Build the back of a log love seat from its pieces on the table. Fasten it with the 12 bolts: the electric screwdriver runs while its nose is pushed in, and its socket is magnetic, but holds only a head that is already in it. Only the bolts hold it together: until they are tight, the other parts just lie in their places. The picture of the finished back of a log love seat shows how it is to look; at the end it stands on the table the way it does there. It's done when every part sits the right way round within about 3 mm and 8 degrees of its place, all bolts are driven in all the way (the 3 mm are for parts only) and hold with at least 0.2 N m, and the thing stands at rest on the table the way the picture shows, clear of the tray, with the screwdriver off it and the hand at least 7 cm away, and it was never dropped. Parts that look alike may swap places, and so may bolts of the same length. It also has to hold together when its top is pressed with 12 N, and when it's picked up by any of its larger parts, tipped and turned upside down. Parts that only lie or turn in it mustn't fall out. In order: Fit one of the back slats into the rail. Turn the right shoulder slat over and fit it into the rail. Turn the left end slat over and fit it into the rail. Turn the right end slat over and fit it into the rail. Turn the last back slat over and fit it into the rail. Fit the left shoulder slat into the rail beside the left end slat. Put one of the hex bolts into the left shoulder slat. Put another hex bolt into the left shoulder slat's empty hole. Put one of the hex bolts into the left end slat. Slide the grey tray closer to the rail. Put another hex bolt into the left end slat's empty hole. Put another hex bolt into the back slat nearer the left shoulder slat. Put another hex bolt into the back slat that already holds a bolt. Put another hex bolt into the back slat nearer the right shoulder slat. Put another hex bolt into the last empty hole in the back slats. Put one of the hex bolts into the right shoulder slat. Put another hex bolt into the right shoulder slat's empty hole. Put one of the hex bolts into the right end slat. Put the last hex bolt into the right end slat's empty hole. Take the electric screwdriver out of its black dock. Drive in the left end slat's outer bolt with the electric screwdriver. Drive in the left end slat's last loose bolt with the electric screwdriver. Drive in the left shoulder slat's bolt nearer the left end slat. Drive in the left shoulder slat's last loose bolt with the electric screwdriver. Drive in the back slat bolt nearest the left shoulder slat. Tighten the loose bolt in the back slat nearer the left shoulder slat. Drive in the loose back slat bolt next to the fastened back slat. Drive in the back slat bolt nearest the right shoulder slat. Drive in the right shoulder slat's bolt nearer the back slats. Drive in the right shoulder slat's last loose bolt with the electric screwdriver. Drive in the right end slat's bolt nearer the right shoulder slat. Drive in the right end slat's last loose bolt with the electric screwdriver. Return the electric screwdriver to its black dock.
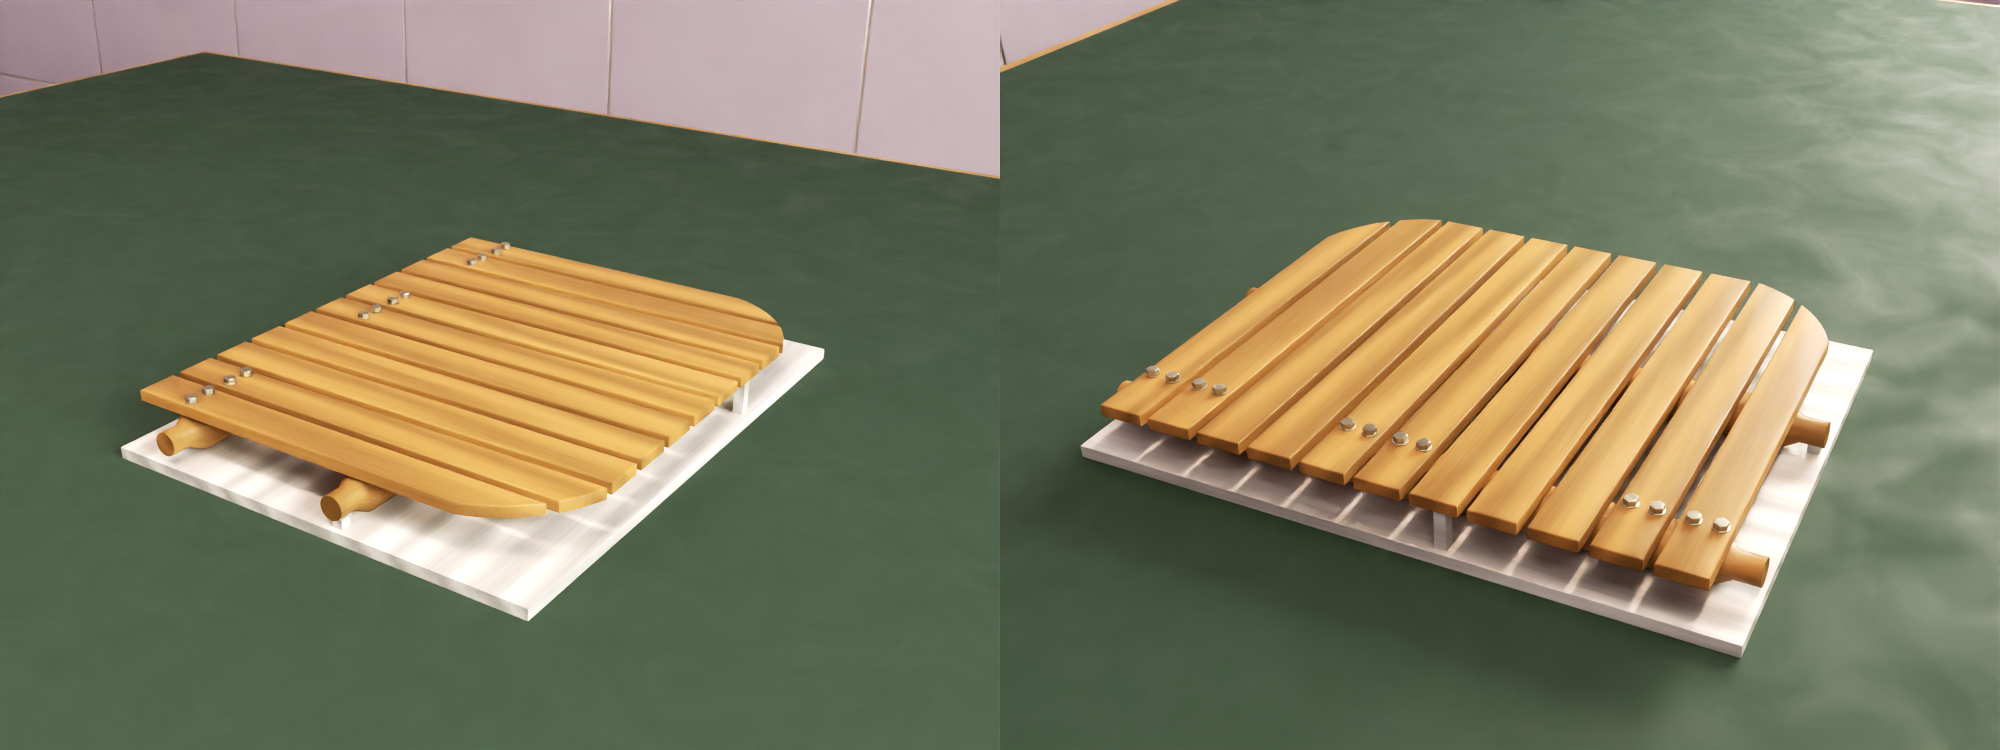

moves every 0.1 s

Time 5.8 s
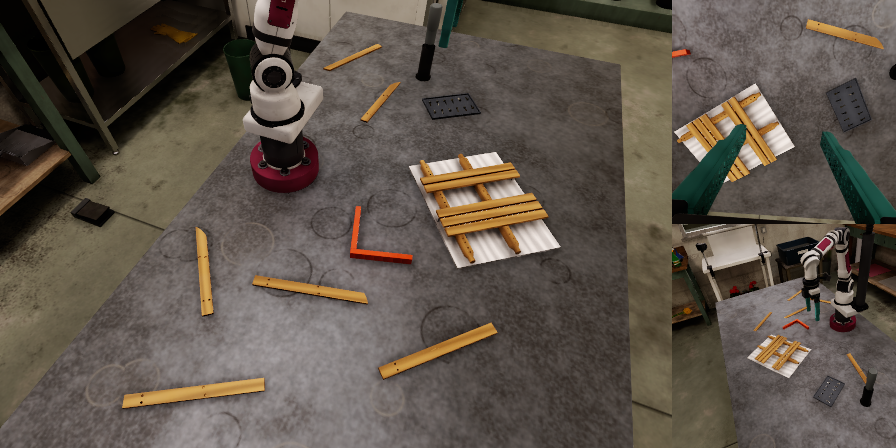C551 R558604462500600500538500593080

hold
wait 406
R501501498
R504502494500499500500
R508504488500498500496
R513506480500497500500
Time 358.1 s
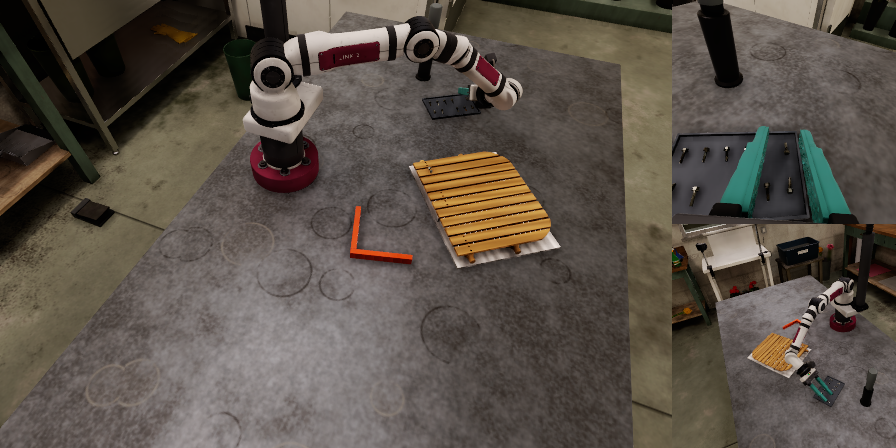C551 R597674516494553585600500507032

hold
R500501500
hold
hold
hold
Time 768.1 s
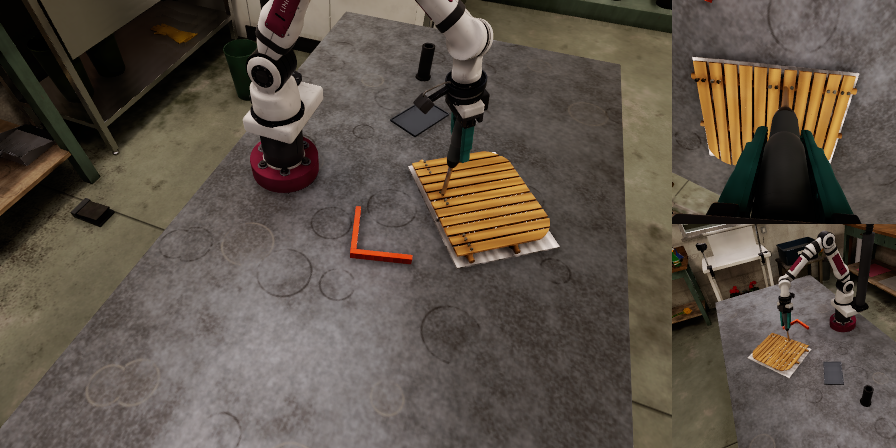C551 R564641413518598504477501597035

R500502499
R500502500
R500501500
hold
R499500500
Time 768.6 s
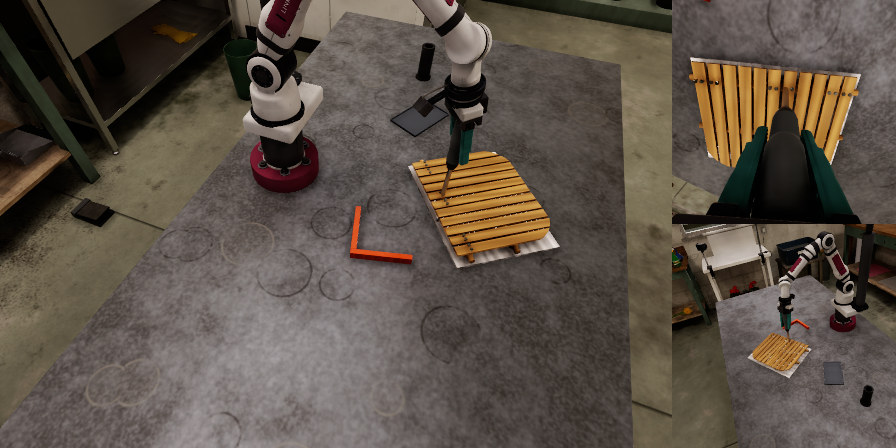C551 R564643413518598504477501597035

R499500500
R500501500
R500502500
hold
R499503500
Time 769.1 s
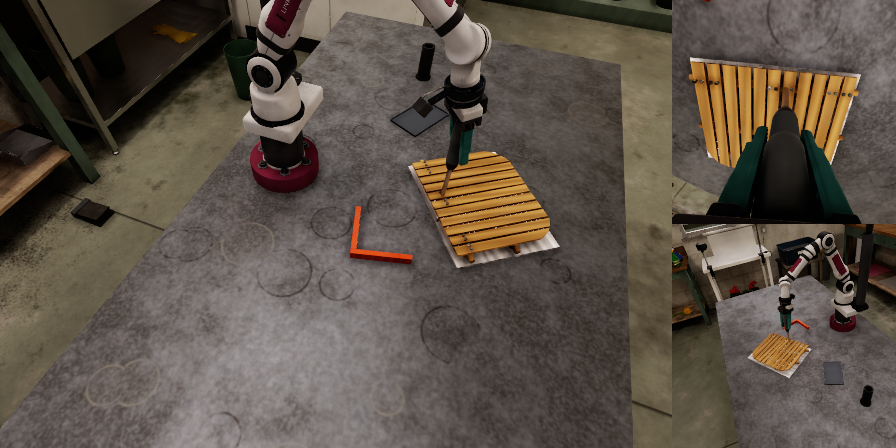C551 R564643413518598504477501597035

R500503500
R500503500
hold
R500503500
hold
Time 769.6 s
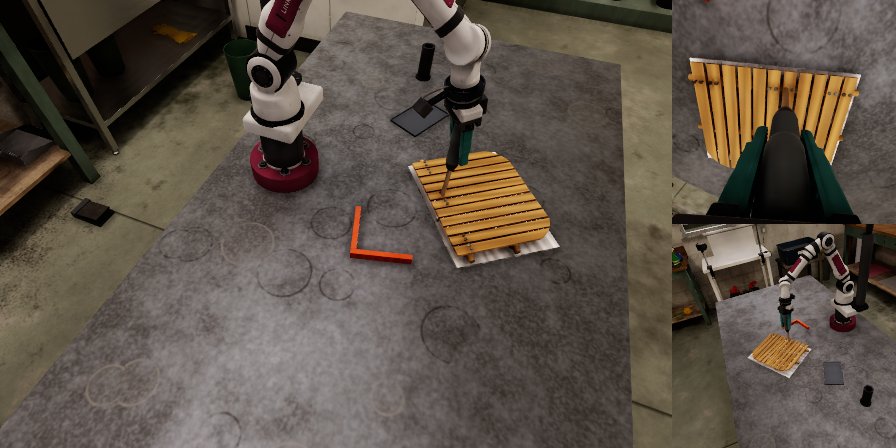C551 R564643413518598504477501597035

R500503500
hold
R500503500
hold
R500503500
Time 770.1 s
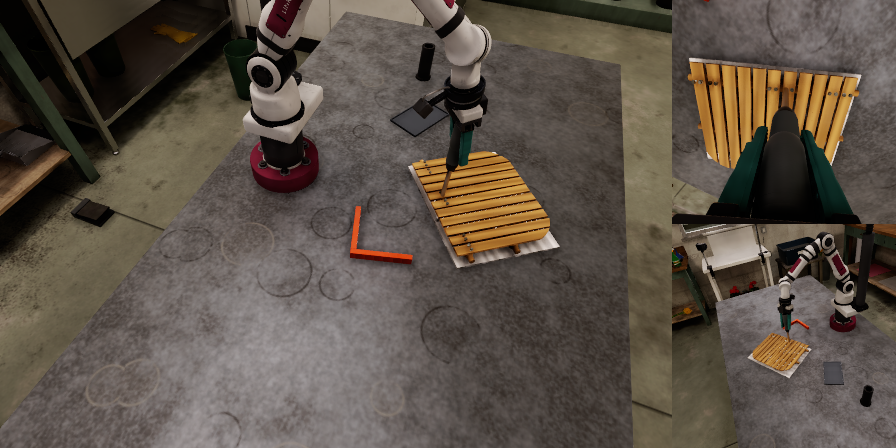C551 R564643413518598504477501597035

hold
hold
hold
hold
R499503500
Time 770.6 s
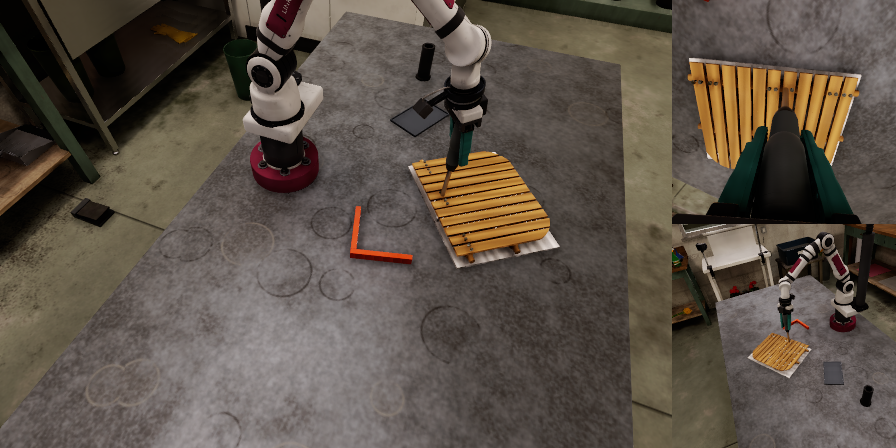C551 R564644413518598504477501597035

R499504500
hold
hold
hold
R500504500
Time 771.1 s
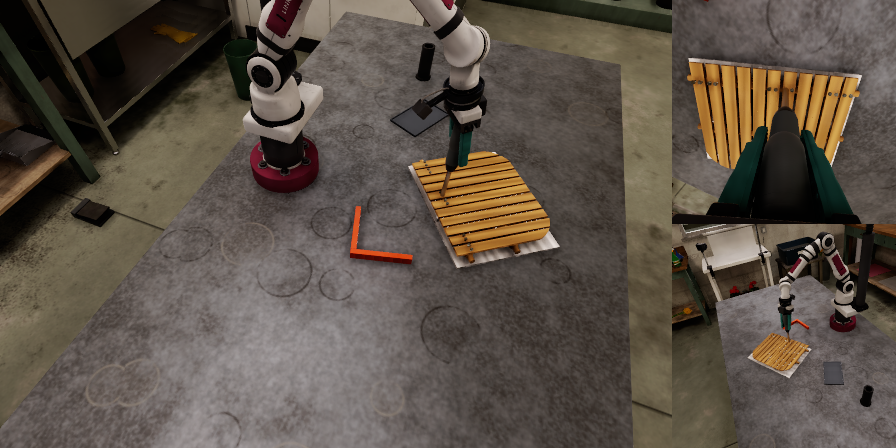C551 R564644413519598504477501597035

hold
hold
hold
hold
hold
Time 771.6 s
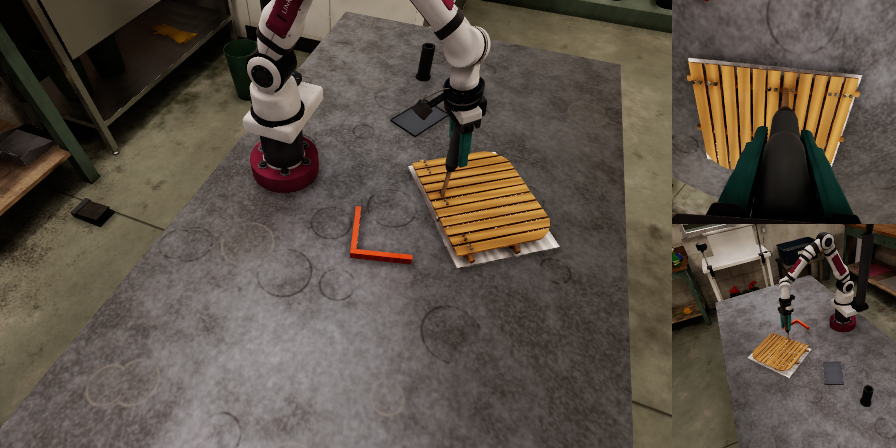C551 R564644413518598504477501597035

hold
R499504500
hold
hold
R500503500
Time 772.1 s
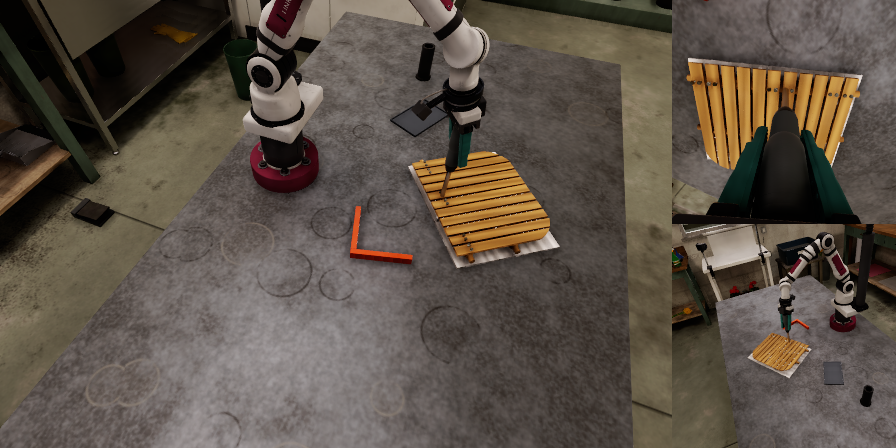C551 R564644413519598504477501597035

hold
R500504500
hold
hold
R499504500
